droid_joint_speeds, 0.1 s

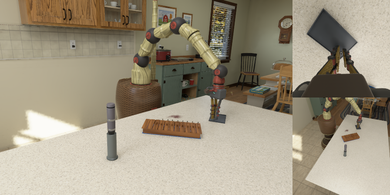R joints -4 33 30 72 0 45 -65, 697 49 30, 1 -1 -100, 94 -34 1, 10. Torso joints 154. Base. Camera 1307 -1064 474, -72 64 -27, 66 75 2

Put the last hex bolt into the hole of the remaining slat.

[-0.01, 0.04, 0.00, -0.02, -0.01, -0.01, -0.17, 0.92, 0.000, 0.000, 0.000, 0.00]
